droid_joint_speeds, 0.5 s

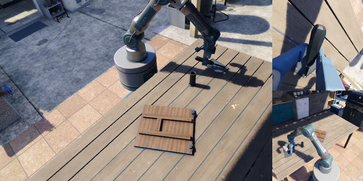R joints -20 33 104 21 52 -21, 487 242 822, -22 23 -95, -41 86 30, 29. Torso joints 58. Base. Camera 1053 -800 1770, -57 40 -72, 69 71 -15

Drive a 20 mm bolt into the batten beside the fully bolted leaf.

[0.21, 0.09, -0.01, 0.51, 0.22, -0.35, 1.00, 0.000, 0.000, 0.000, 0.000]
